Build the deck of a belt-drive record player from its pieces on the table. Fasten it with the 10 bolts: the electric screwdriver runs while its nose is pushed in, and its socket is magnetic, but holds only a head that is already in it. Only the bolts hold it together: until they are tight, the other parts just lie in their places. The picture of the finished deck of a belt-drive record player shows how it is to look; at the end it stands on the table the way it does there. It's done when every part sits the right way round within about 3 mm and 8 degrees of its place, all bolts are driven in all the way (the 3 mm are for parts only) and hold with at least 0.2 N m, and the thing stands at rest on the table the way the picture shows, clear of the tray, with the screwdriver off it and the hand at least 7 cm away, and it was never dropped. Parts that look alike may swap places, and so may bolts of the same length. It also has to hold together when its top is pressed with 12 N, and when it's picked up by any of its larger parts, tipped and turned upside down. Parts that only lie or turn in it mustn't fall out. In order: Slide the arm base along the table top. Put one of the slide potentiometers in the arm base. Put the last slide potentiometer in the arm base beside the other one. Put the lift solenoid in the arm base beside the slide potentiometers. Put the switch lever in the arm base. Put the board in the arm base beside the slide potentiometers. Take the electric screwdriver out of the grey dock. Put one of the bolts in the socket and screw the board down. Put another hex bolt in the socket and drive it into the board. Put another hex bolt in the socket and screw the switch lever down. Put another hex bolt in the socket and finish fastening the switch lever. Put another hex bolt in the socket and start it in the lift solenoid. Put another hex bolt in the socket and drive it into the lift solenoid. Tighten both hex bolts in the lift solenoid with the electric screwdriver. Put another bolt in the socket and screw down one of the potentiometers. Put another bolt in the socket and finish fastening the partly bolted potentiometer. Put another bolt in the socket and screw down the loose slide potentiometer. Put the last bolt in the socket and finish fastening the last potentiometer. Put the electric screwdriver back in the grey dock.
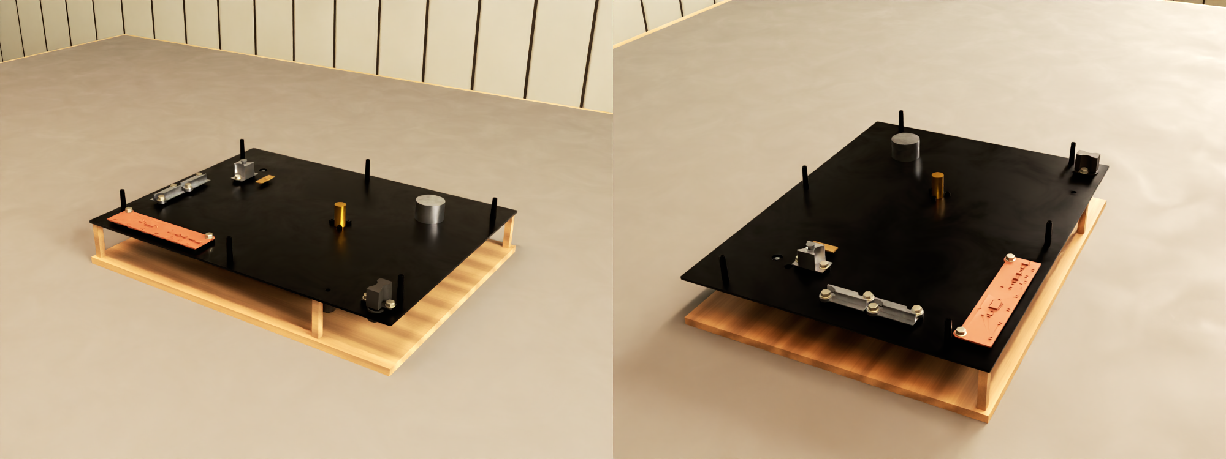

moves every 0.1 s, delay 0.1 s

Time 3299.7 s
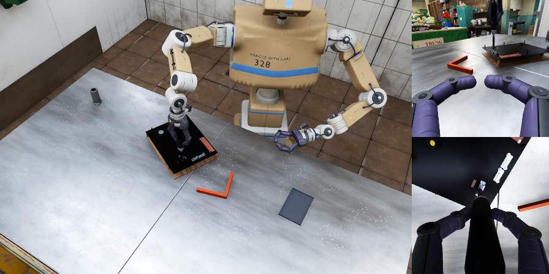C548 R475773491502600497585497448022t500482645i500521646e474692544 L577788498403503475475500597009t500513630i500487631e689764545

hold
R500499502500499500500
hold
R501499501
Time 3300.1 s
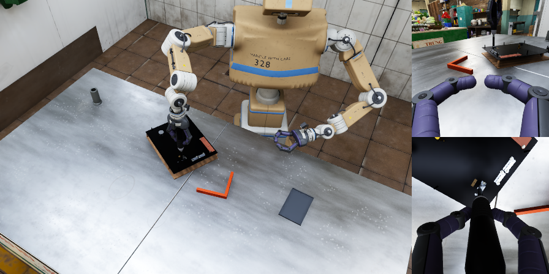C548 R475773491502600497589497454022t500482645i500521646e473692545 L577788498403503475475500597009t500513630i500487631e689764545

hold
hold
hold
hold
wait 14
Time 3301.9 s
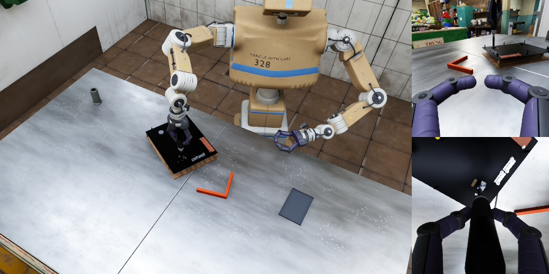C548 R475773491502600497589497454022t500482645i500521646e473692545 L577788498403503475475500597009t500513630i500487631e689764545

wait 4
R501498502
R501497502500499500500
R501498501500493500500
R501499501500487500500
R501499502500484500500
R501499502500486500500
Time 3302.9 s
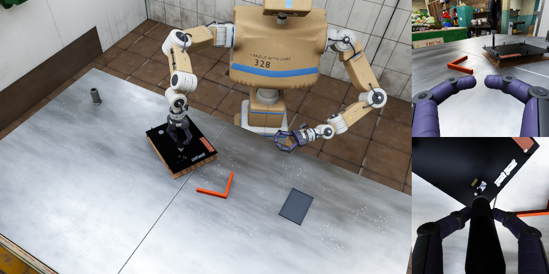C548 R475773491502600498594497466022t500482645i500521646e474691545 L577788498403503475475500597009t500513630i500487631e689764545

R501499501499498500500
R501499501499511500500
R501499502500518500500
R500499501500519500500
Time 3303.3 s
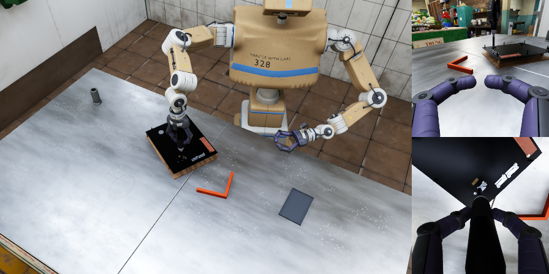C548 R475773491502600497593497463022t500482645i500521646e473692545 L577788498403503475475500597009t500513630i500487631e689764545

R501499501500519500500
R501499502500519500500e503501498
R501499502500515500500
R501499501500509500500
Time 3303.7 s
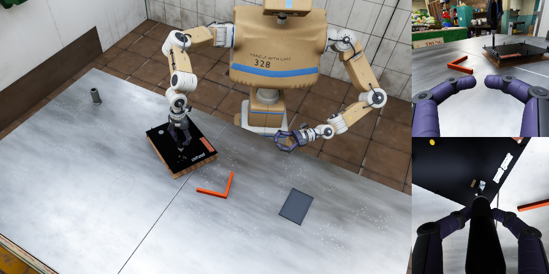C548 R475773491501600497579497439022t500482645i500521646e473692545 L577788498403503475475500597009t500513630i500487631e690764545

R501499501500498500500
R501499502500488500500
R501499502500484500500
R501499501499486500500
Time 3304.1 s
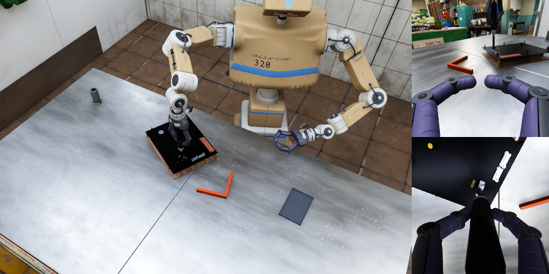C548 R475773491501600497583497444022t500482645i500521646e474692545 L577788498403503475475500597009t500513630i500487631e690764545

R501499501499491500500
hold
hold
hold
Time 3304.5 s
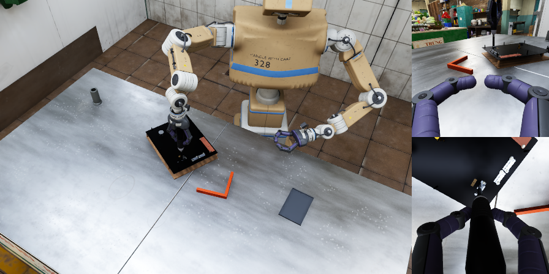C548 R475773491502600497589497454022t500482645i500521646e473692545 L577788498403503475475500597009t500513630i500487631e690764545

hold
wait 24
R501498502
R501497502500499500500
R501497502500493500500
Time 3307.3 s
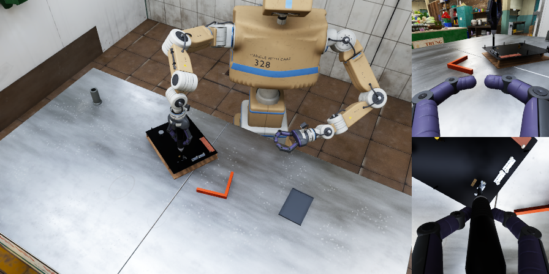C548 R475773491501600497589497454022t500482645i500521646e473692545 L577788498403503475475500597009t500513630i500487631e690764545

R502499501500486499500
R502499501500482499500
R501499501500481500500
R501499501500482500500
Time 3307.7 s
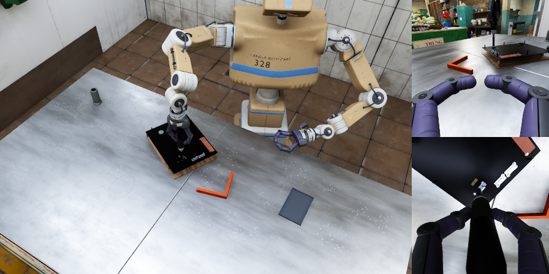C548 R475773491503600497596497473022t500482645i500521646e474691545 L577788498403503475475500597009t500513630i500487631e690764545

R501498502500481500500
R501499502500481500500
R500499502500483500500
R500499502500494500500
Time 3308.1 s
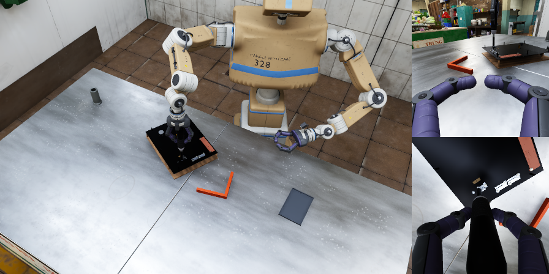C548 R475773491503600498600497497022t500482645i500521646e474690545 L577788498403503475475500597009t500513630i500487631e690764545

R501499502500508499500
R501499502500517499500
R500499502500519500500
R501499502500519500500
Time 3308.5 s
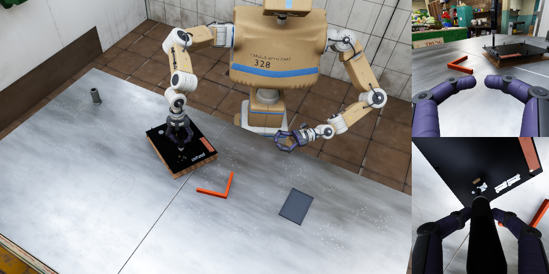C548 R475773491503600498599497488022t500482645i500521646e474691545 L577788498403503475475500597009t500513630i500487631e690764545

R501499502500519500500e502501498
R501499502500519500500
R501499501500519500500
R500499501500519500500
